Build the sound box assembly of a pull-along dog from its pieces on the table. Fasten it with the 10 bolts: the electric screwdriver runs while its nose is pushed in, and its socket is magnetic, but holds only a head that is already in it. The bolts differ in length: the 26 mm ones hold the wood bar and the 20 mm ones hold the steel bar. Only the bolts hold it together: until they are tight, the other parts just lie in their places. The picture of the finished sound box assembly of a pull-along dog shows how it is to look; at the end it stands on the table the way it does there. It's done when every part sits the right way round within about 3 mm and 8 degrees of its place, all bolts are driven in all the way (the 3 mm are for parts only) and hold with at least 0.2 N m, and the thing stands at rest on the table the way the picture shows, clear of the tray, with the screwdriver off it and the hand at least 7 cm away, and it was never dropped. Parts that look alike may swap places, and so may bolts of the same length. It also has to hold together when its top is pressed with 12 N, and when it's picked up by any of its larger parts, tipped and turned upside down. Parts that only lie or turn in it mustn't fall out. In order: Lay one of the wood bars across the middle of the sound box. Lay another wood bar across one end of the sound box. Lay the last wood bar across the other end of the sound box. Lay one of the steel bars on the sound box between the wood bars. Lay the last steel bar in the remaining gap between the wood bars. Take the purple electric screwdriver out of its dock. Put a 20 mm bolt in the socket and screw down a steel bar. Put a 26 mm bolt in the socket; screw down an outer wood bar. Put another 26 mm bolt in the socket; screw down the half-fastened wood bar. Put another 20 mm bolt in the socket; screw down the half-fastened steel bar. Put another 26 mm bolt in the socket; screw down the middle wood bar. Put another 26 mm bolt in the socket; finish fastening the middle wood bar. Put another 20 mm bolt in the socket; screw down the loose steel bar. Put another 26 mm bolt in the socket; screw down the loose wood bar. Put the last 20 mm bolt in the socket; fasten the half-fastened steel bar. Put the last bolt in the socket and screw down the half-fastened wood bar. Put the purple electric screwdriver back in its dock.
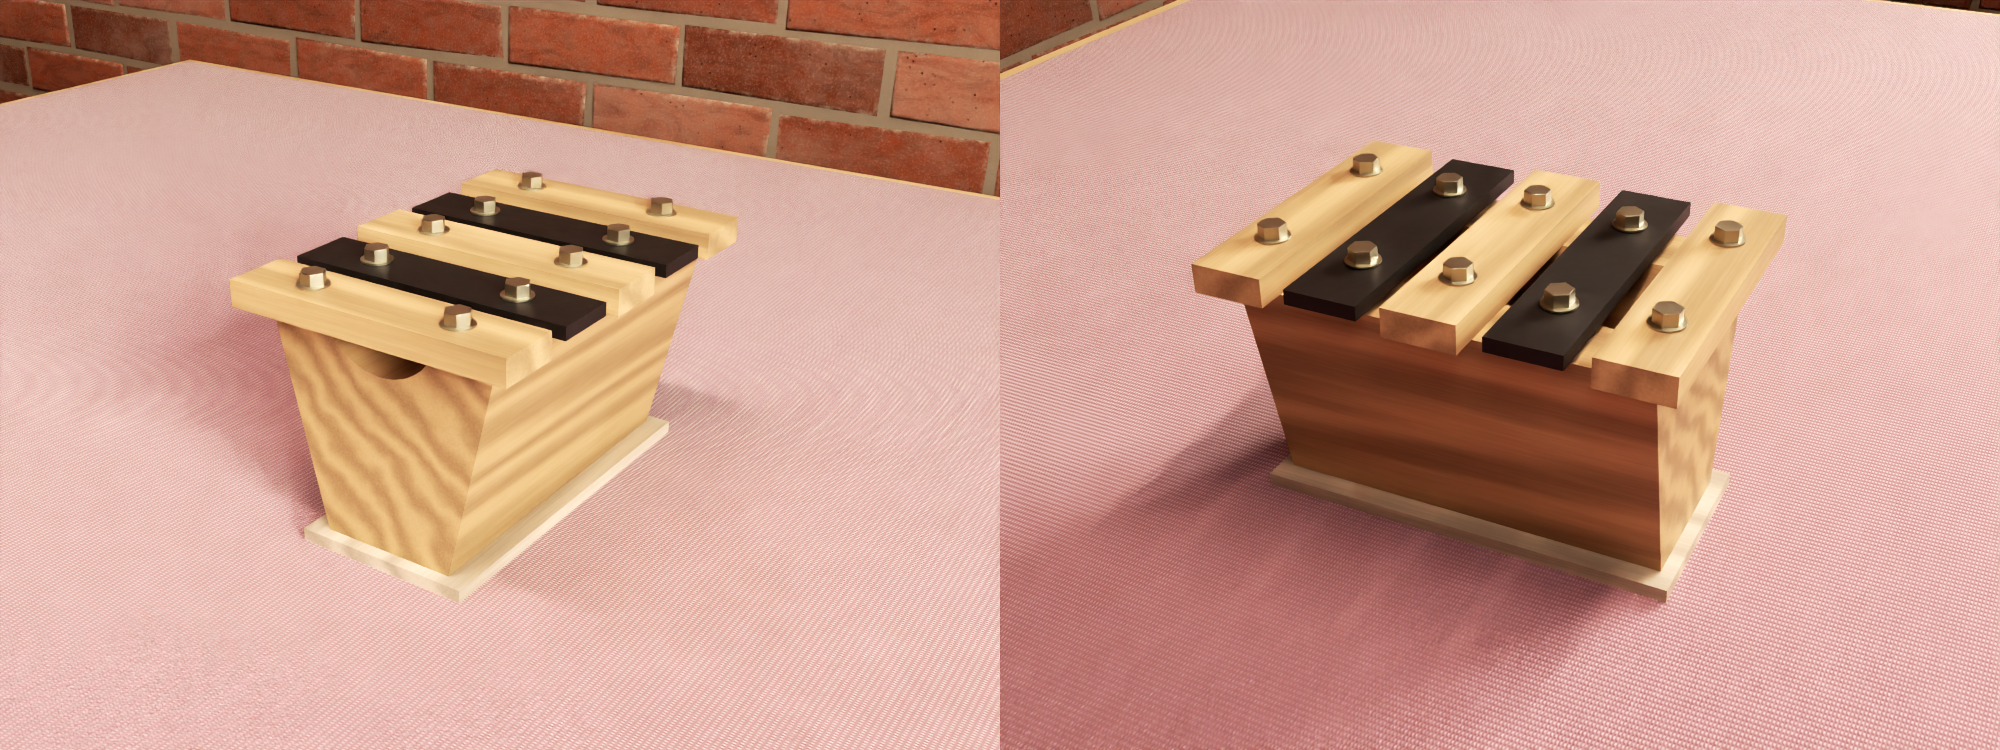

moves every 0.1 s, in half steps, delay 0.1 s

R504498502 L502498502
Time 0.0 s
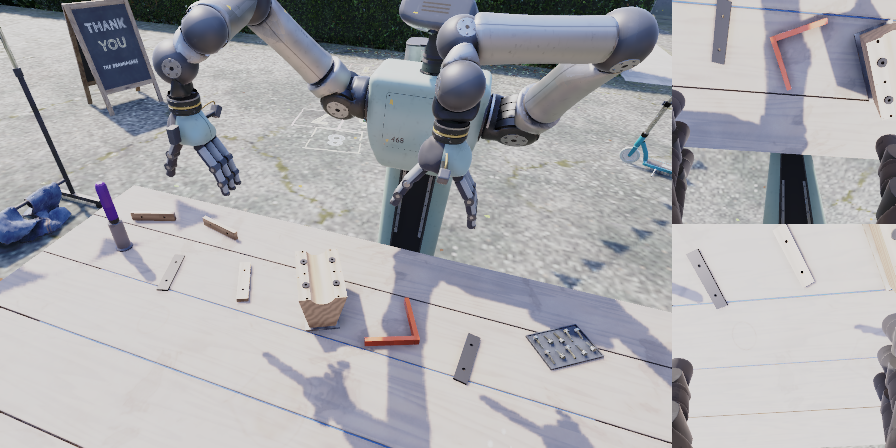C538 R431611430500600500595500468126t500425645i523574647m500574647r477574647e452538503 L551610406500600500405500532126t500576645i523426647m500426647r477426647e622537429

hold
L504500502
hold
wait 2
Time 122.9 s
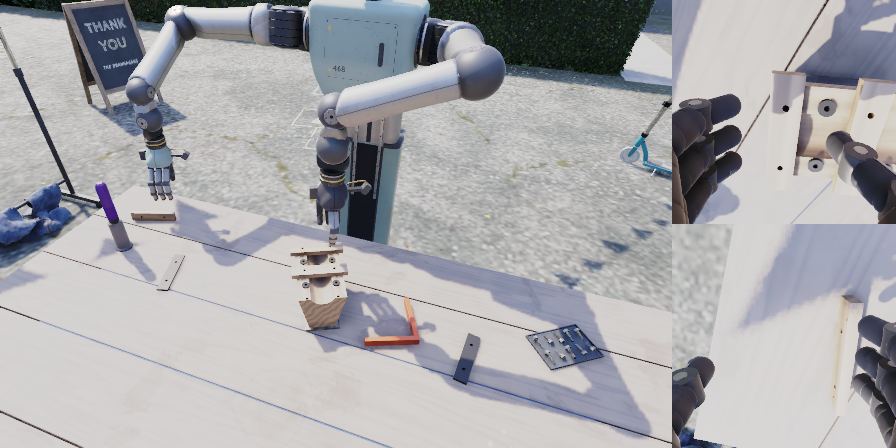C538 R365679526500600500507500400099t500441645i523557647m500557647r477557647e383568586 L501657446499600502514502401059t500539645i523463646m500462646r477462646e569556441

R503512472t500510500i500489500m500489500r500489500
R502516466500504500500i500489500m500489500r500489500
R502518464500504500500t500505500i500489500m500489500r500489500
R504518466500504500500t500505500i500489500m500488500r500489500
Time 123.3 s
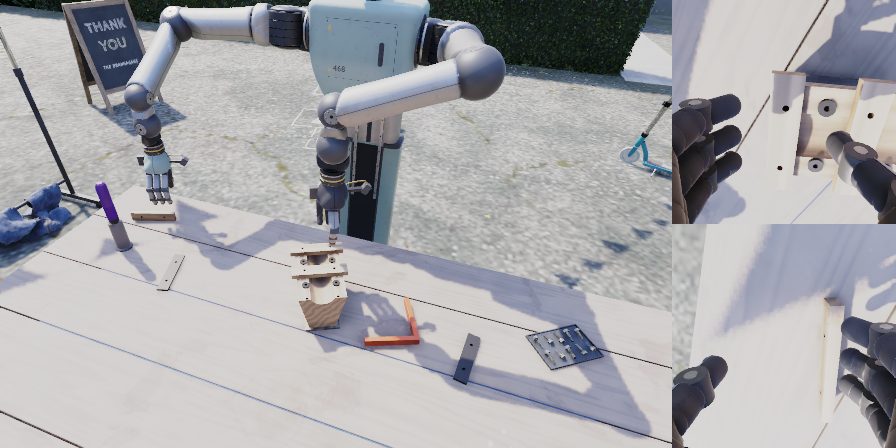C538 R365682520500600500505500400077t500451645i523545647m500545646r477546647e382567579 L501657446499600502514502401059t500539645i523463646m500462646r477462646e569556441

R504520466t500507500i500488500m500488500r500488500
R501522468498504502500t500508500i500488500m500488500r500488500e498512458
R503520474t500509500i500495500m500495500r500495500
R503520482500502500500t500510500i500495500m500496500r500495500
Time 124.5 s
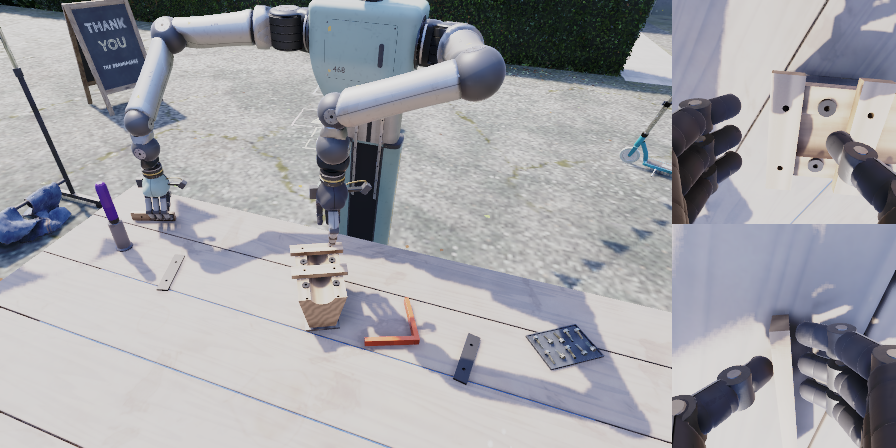C538 R365695510500600500502500400018t500483641i523518645m500519644r477519645e381571562 L501657446499600502514502401059t500539645i523463646m500462646r477462646e569556441

hold
hold
Rm500501500
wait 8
Ri500499500m500499500
Rt500503500i500496500m500496500r500497500
Rt500504500i500495500m500495500r500495500
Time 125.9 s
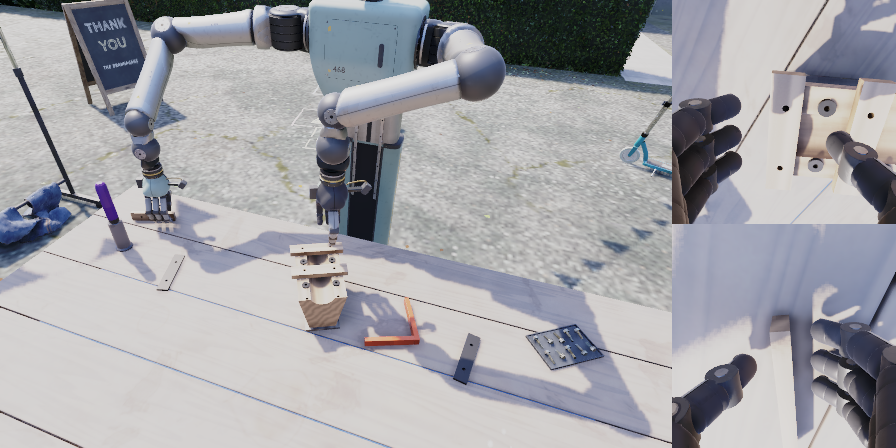C538 R365695510500600500502500400038t500472645i523527647m500527647r477527646e381571562 L501657446499600502513502401059t500539645i523463646m500462646r477462646e569556441

Rt500504500i500495500m500495500
Rt500504500i500495500m500495500r500495500
Rt500504500i500495500m500495500r500495500
Rt500504500i500495500m500495500r500495500
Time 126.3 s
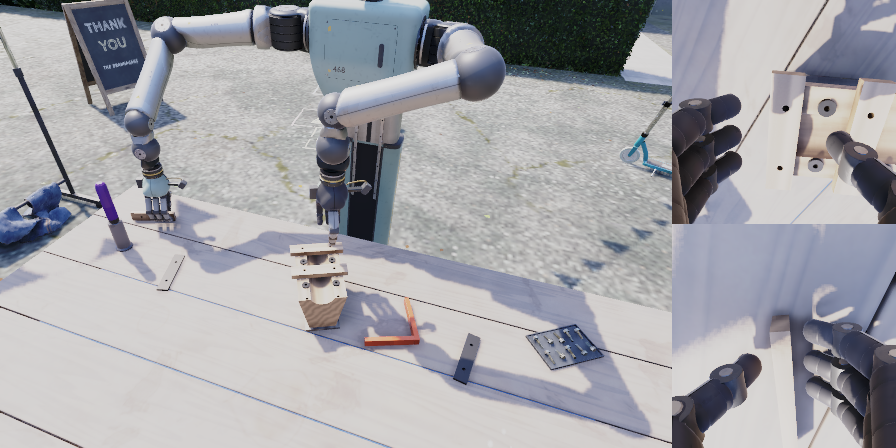C538 R365695510500600500502500400028t500475645i523521647m500521647r477522646e381571562 L501657446499600502514502401059t500539645i523463646m500462646r477462646e569556441

Rt500504500i500495500m500495500r500495500
Rt500504500i500495500m500495500r500495500
Rt500504500i500495500m500495500r500495500
Rt500504500i500494500m500495500r500495500
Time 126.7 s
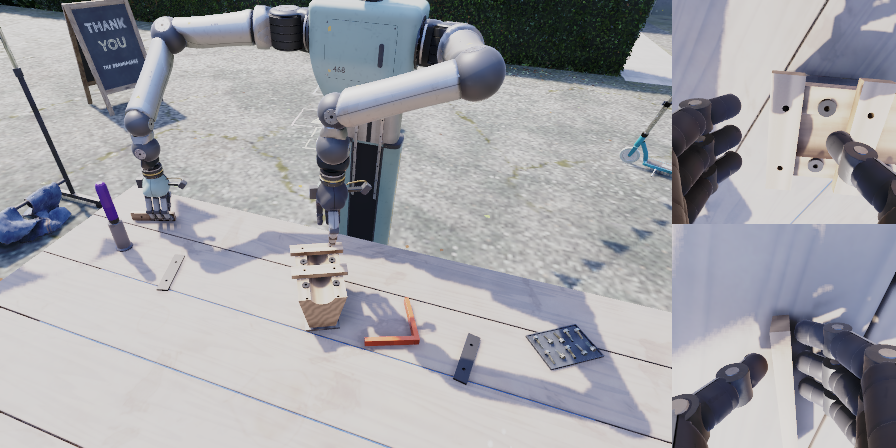C538 R365695510500600500502500400018t500480644i523516647m500515647r477516646e381571562 L501657446499600502514502401059t500539645i523463646m500462646r477462646e569556441

Rt500504500i500494500m500494500r500495500
Rt500504501i500494500m500494500r500495500
Rt500499500i500494499m500494499r500495500
Rt500501500i500498499m500498499r500499500
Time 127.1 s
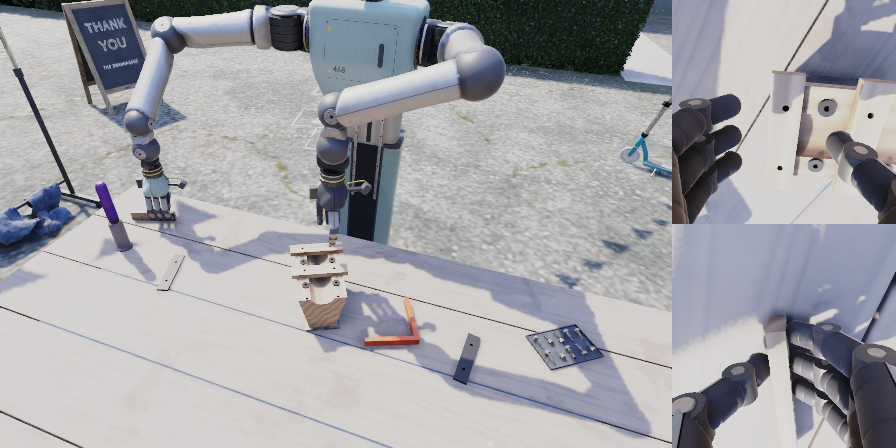C538 R365695510500600500502500400010t500483645i523510647m500510647r477511647e381571562 L501657446499600502514502401059t500539645i523463646m500462646r477462646e569556441

Rt500515493i500493496m500493496r500494497
Rt500527486i500488494m500488494r500489494
Rt500533481i500484492m500484492r500485492
Rt500530482m500483492r500484492
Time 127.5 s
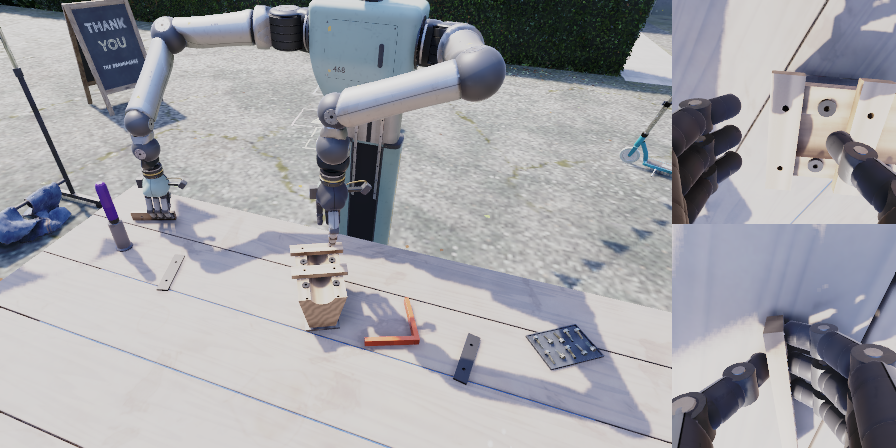C538 R365695510500600500502500400007t500484644i523508646m500509646r477509646e381571562 L501657446499600502514502401059t500539645i523463646m500462646r477462646e569556441

Rt500529483
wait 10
Rr500483492
hold
hold
hold
Rt500528484
hold
hold
hold
hold
hold
hold
Lt500499500i500500501
R502494500 L498492500500508502500m500501500r500501500
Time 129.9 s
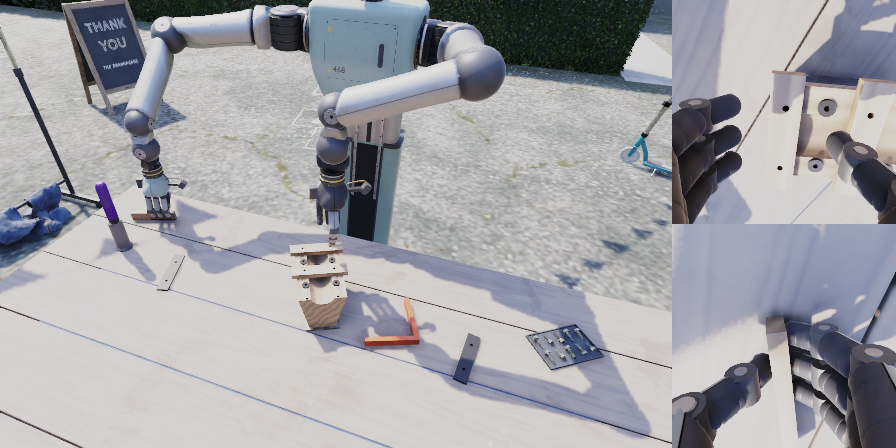C538 R365695510500600500502500400006t500485644i523508646m500509647r477509646e381571562 L501657446499600502514502401059t500539645i523463646m500462646r477462646e569556441

R502490502 L494484500502520508500i500501500
R502480502e499502512 L490472500501536514500
R504468500 L488462497501550520500
R510454496498498498500 L482452497499560526500e538474500
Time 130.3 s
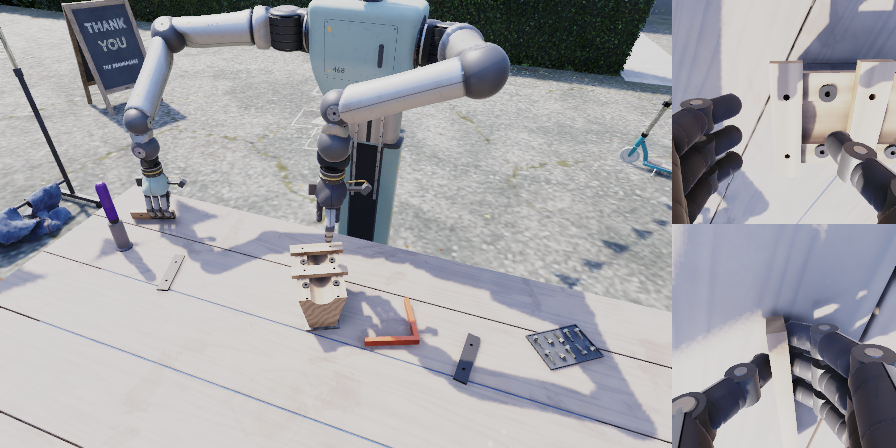C538 R365693510500600500502500400006t500485644i523508646m500509647r477509646e381571564 L499654446494600503499503400058t500539645i523463647m500463646r477463646e572555441

R520446491498494496500e499486514 L480448495497564528500
R537446484496488494500m500482491 L478450497495564530500e540478504
R555448478496482490500 L478450499493566532500
R570444467493476486500 L476442495489566534500
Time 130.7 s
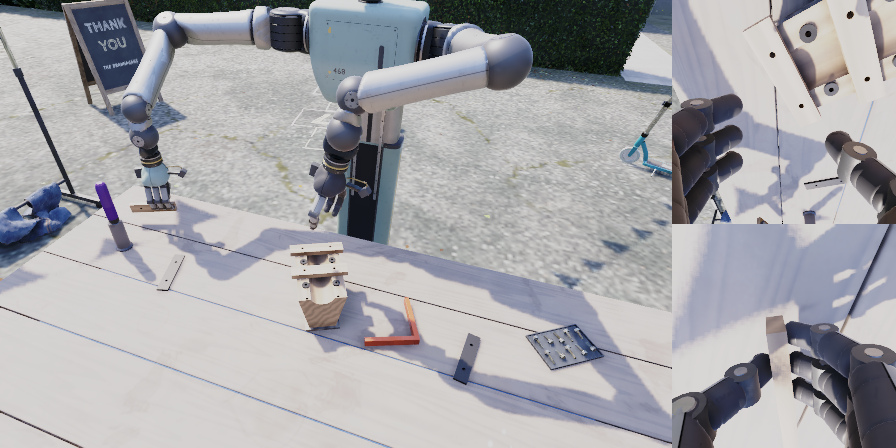C538 R370683508503600498506498400006t500485644i523508646m500509646r477509646e381569569 L494644445477597508454497411058t500539645i523463646m500463646r477463646e581550441

R580452464493472484500 L482450497485562531500
R586450460491470484500 L482448493483562533500
R590450462491470484500r500483491 L482450493480562535500
R592446460489470483500 L480448493476560537500
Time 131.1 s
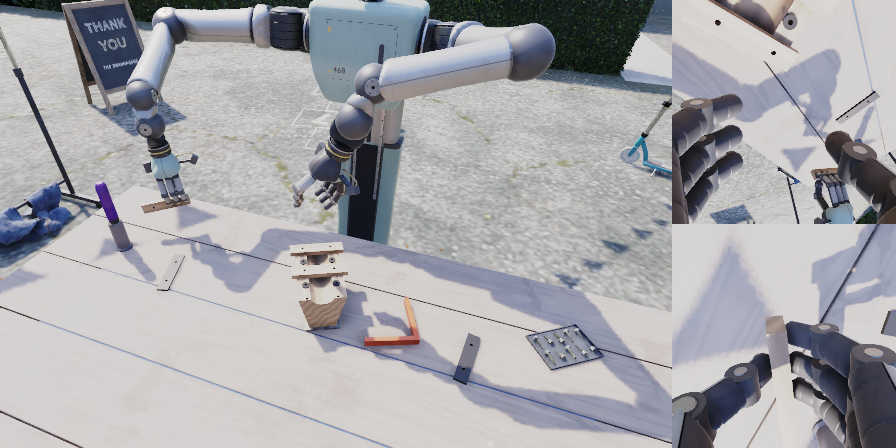C538 R386672500515599494526490404006t500486644i523508646m500509646r477509646e380566569 L489632444459590514421473444058t500539645i523463646m500463646r477463646e590547443

R592444460487472483500 L478448495474558537500e528492507
R594444464485472481500 L478448495472554537500
R594448466485472483500 L480452495470550537500
R594450466485472485500 L484458497473544533500
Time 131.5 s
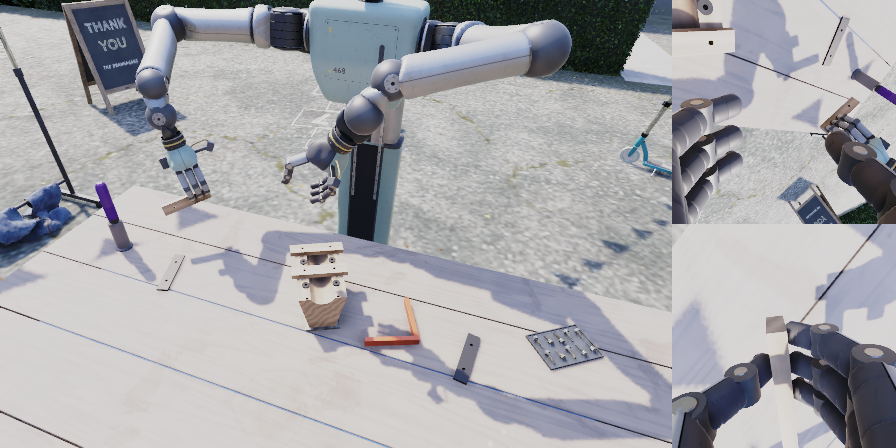C538 R406660491528595489544477413006t500485644i523508646m500509646r477509646e380565567 L483621442443580519418444489058t500539645i523463646m500463646r477463646e597545444

R590450466483472485500 L488466497477536527500
R588450464483472483500 L494476498483522517500
R590448462481474485500e501488468 L500486500492512510500
R596444460479474485500
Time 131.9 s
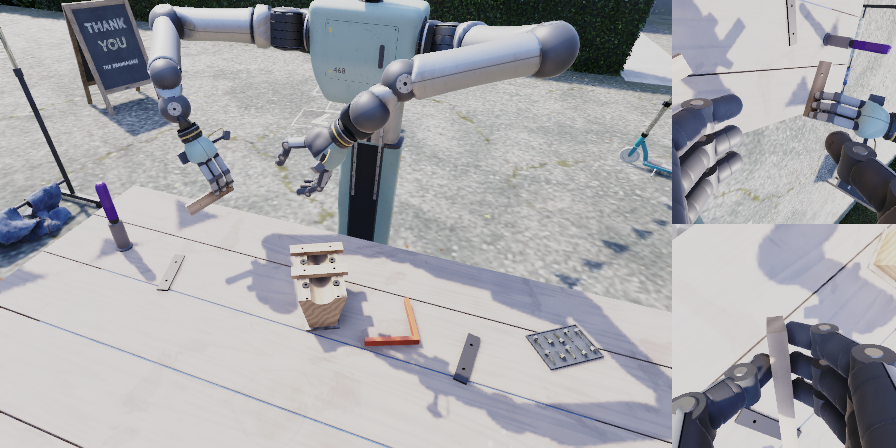C538 R426650483541590485558462428006t500486644i523508646m500509646r477509646e380564563 L480613442434572522431430520058t500539645i523463646m500463646r477463646e601545445

R594446462479474485500
R590448462479474487500 L504502502500500500500
R588444460479476487500e506488458
R588446460477476487500
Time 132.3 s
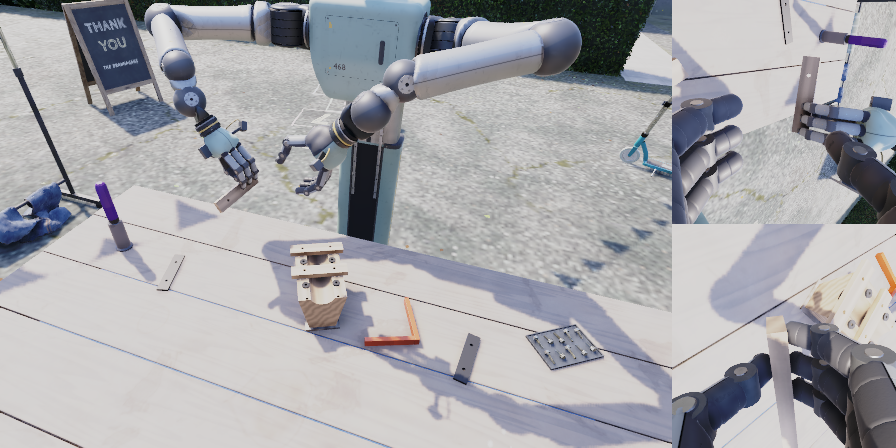C538 R446638474554582481565446447006t500486644i523508646m500509646r477509646e381562556 L480613442433571523433429523058t500539645i523463646m500463646r477463646e601544445

R586448462477478487500
R580452465478480489500
R567462475480484491500
R547472486486490493500
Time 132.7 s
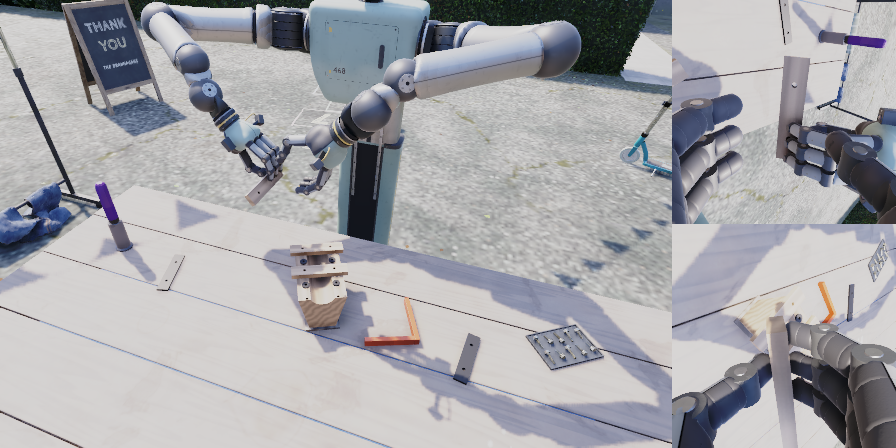C538 R464627465564574478567433469006t500486644i523508646m500509646r477509646e382560546 L480613442433571523433429523058t500539645i523463646m500463646r477463646e601545445

R526484493492494496500t500528485
R510492496
R504496500
hold
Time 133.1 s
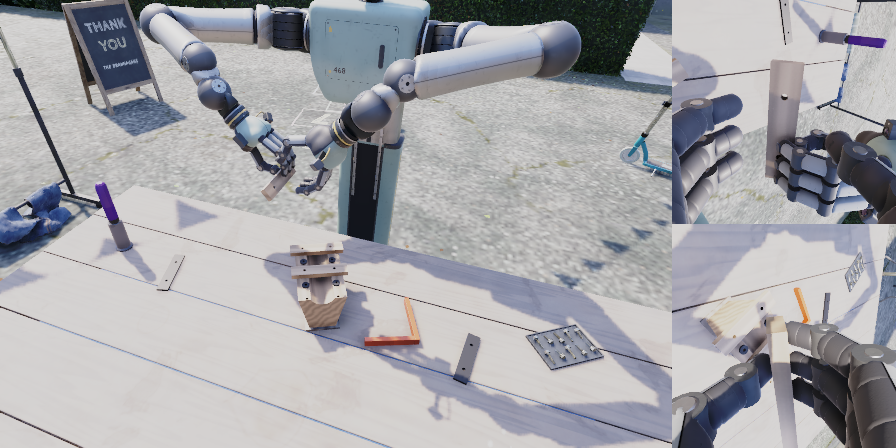C538 R471623462567570477567429477006t500485644i523508646m500509646r477509646e383560543 L480613442433571523433429523058t500539645i523463646m500463646r477463646e601545445

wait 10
Ri500483492
hold
hold
hold
hold
hold
hold
hold
L500502506500500502500
L495508512
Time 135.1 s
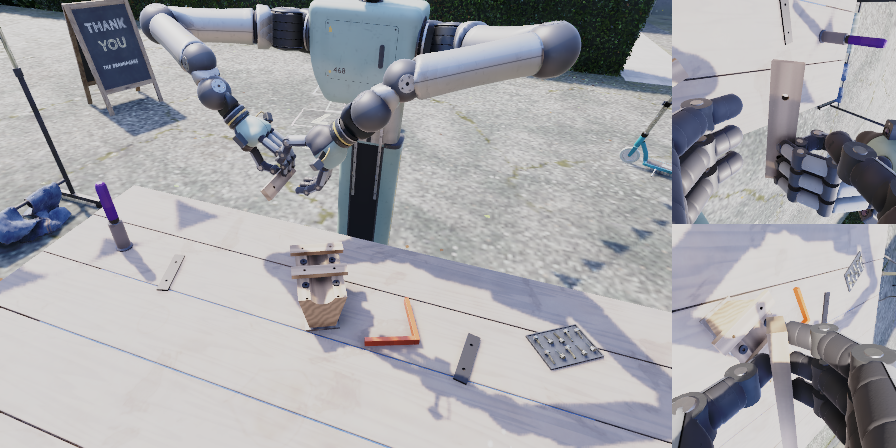C538 R471623462567570477566429477006t500485644i523508646m500509646r477509646e383560543 L480613442433571523433429523058t500539645i523463646m500463646r477463646e601545445

L491516520500500504500
L487522529502500506500
L485526531502500508500
L483526527502500508500
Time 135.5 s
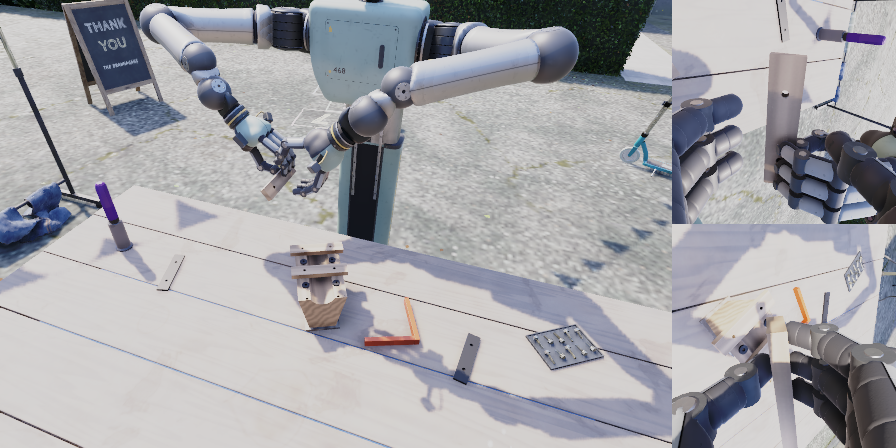C538 R471623462567570477566429477006t500485644i523508646m500509646r477509646e383560543 L477616445431569523435427522058t500539645i523463646m500463646r477463646e601549444

L483522521
L483520517
L483518511500498502500
L488516507
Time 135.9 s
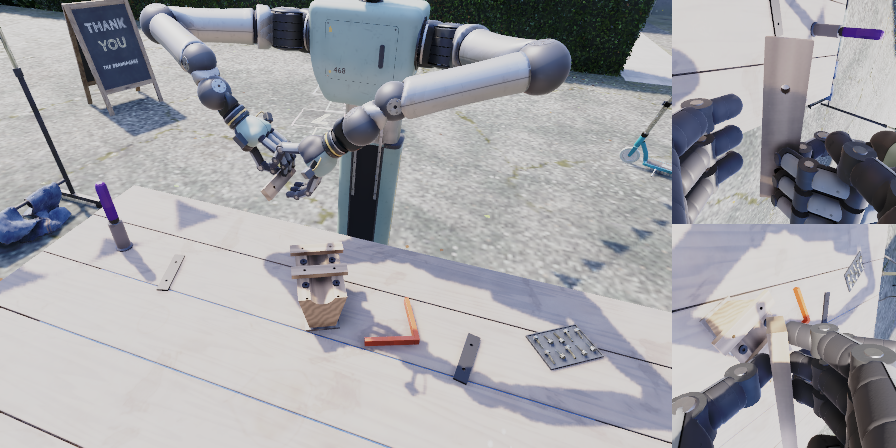C538 R471623462567570477566429477006t500485644i523508646m500509646r477509646e383560543 L473621450429566524438425522058t500539645i523463646m500463646r477463646e598553443

L492510504
L496504502
hold
hold
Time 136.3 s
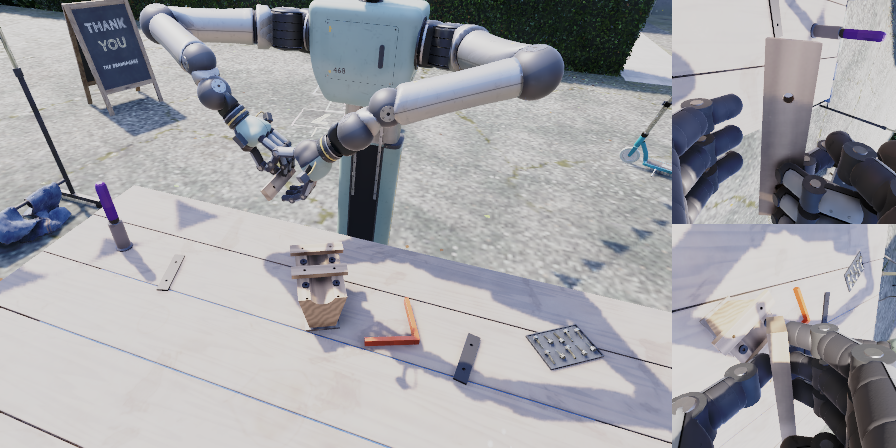C538 R471623462567570477566429477006t500485644i523508646m500509646r477509646e383560543 L471624451428566523438425521058t500539645i523463646m500463646r477463646e596555442

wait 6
Lt500498500i500502500m500502500r500502500
Lt500494500i500506500m500505500r500505500
Lt500491500i500509500m500508500r500508500
L502500502t500489500i500511500m500511500r500511500
Lt500488500i500511500m500511500r500511500
Lt500488500i500512500m500511500r500511500
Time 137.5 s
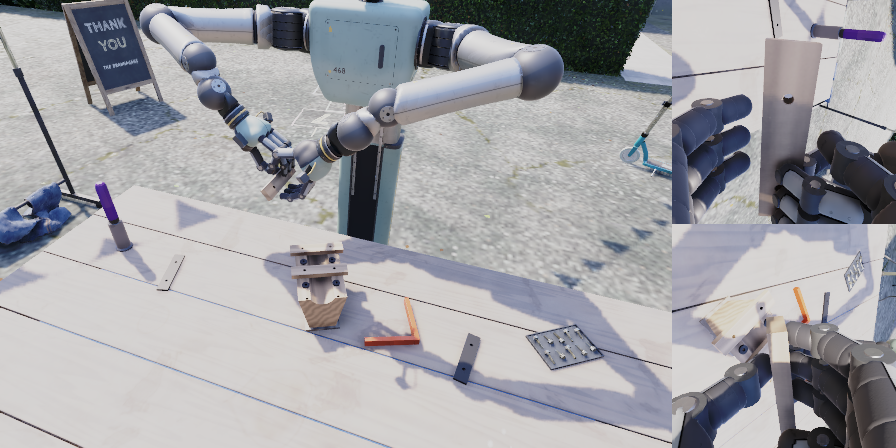C538 R471623462567570477566429477006t500485644i523508646m500509646r477509646e383560543 L471624451428566523438424521043t500531645i523471647m500470646r477470646e596555442

Lt500496499i500502500m500501500r500501500
Lt500486496i500507498m500506499r500506499
Rt500527485 Lt500475489i500513495m500512496r500512496
Lt500469484i500518493m500517494r500517494
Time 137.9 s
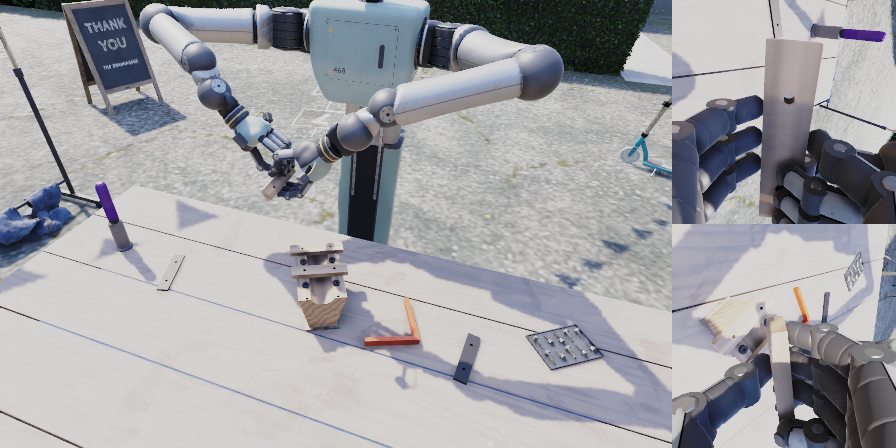C538 R471623462567570477566429477006t500486644i523508646m500509646r477509646e383560543 L471624451428566523438424521028t500523645i523478647m500478646r477478646e596555442

Lt500471485
Lt500470485i500519493m500517494r500517494
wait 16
Rt500527486
hold
hold
Rt500526487r500484492
Rt500513495i500492497m500491497r500492497
Rt500500499i500500501m500500501r500500501 Lt500471486
Rt500499500i500501500m500501500r500501500
Lr500518494
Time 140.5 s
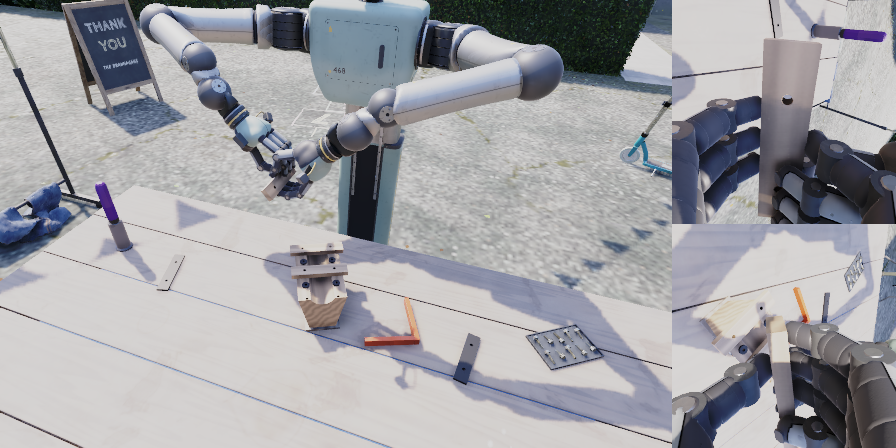C538 R471623462567570477566429477008t500485644i523509647m500510647r477510647e383560543 L471624451428566523438425521024t500521644i523479646m500479646r477479646e596555442

Ri500501499m500500499r500500499
Rt500499499i500501499m500501499r500501499
Rt500495499i500506499m500506499r500506499
Rt500489500i500513499m500514499r500513499
Rt500488501i500513500m500514500r500513500
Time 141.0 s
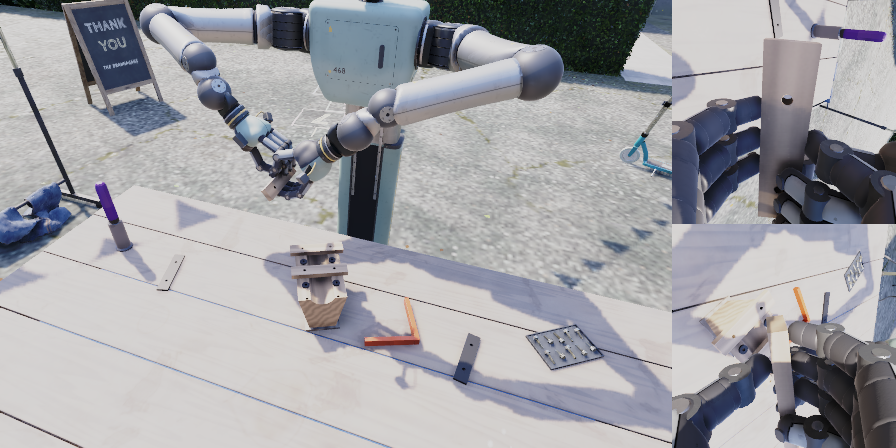C538 R471623462567570477566429477015t500481643i523513646m500514646r477514646e383560543 L471624451428566523438425521024t500521644i523479646m500479646r477479646e596555442

Rt500492501m500509500r500508501 Lm500518494
Rt500497501
Rt500500501
hold
Rt500501500
hold
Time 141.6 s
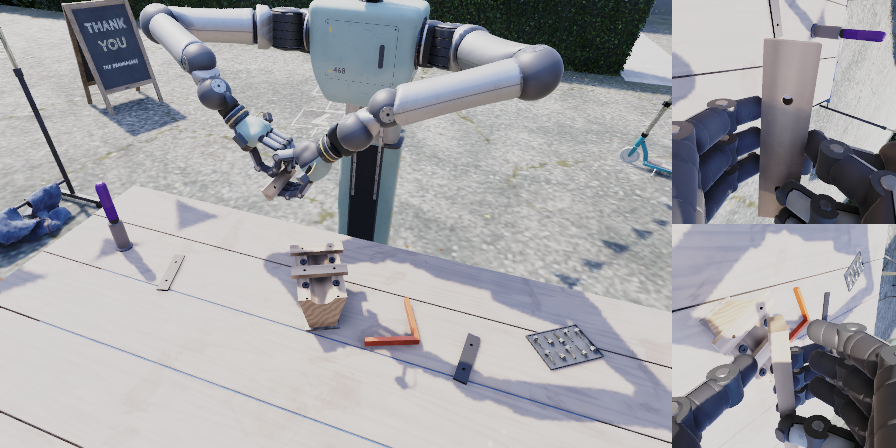C538 R471623462567570477566429477035t500473645i523525646m500525646r477525646e383560543 L471624451428566523438424521024t500521644i523479646m500479646r477479646e596555442

hold
R498496502
R494492504
R486482507 L504500500502498498500
R477474511 L506502496506494494500
R465468514502500506500e497478520 L513508489511486486500
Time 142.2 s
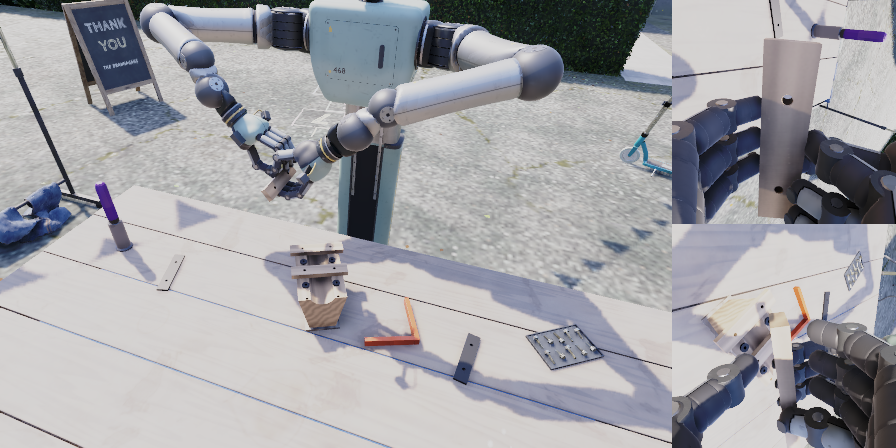C538 R469621463567570477566429477035t500473645i523525646m500525646r477525646e383560545 L471625451428566523437425520024t500521644i523479646m500479646r477479646e596555442

R457470516505500514500 L519518477517476479500
R449482518509500528500 L524526465523468475500
R443502521514500543500 L528530459527462469500
R439514523519500557500 L528528455527458467500
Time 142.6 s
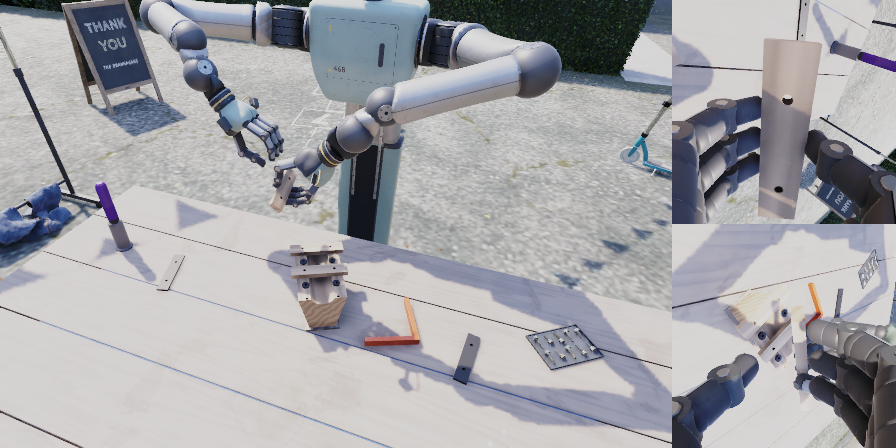C538 R459616466559578479574437475035t500473645i523525646m500525646r477525646e382554549 L474629446435573521426433500024t500521644i523479646m500479646r477479646e594554442

R439522523523500565500e536432421 L528530455525456467500
R447522520521500563500e548420418 L528532457521454467500
R455520516517500557500e555418422 L528532455519452467500e462494496
R469516513514500541500e549434440 L528530457519450469500
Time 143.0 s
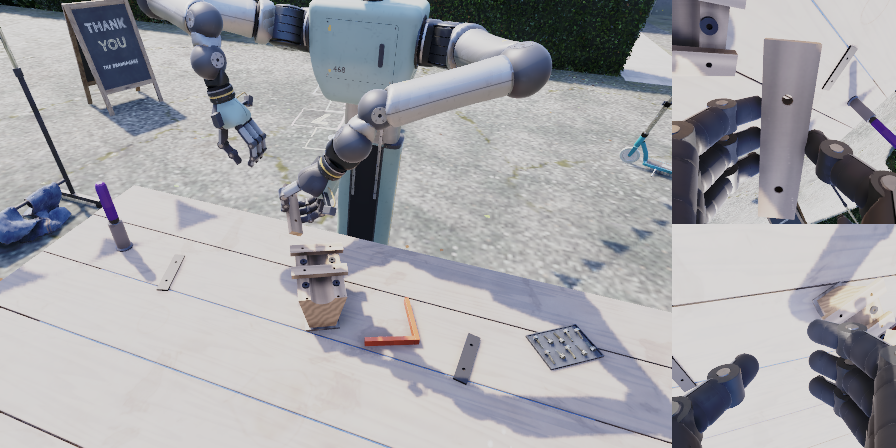C538 R445621471521597492592477468035t500473645i523525646m500525646r477525646e388541536 L480636435448584517418456463024t500521644i523479646m500479646r477479646e589554441

R482508509507500522500 L526528461517450471500
R492502506503500512500e519480481 L526530463515448471500
R498500504 L524530461511446470500
L526532459509446470500
